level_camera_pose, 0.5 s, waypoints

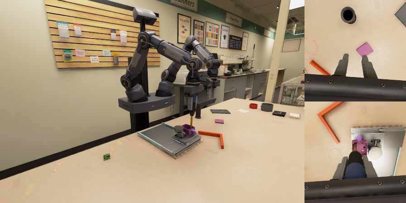R 211 214 716, -1 100 0, -73 -1 -69, 32. L 416 215 964, 0 100 0, 92 0 38, 30. Base. Camera 1163, -1 24 97, 100 4 0
R553554429499600500427499431032 L604554491500600500592500538030 B500500500

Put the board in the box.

R553548429499600500427499432022
